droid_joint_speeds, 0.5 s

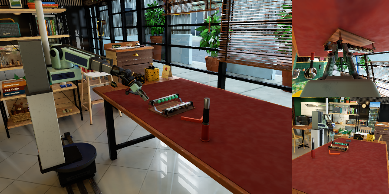R joints 54 75 67 67 5 -35 -7, 483 -573 84, 42 -49 -76, 76 65 0, 13. Torso joints 685. Base. Camera -262 -1909 593, 46 83 -31, 87 -50 -4

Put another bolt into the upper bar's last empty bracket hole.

[0.00, 0.12, 0.001, 0.001, -0.02, -0.12, 0.02, 0.87, 0.000, 0.000, 0.000, 0.000]
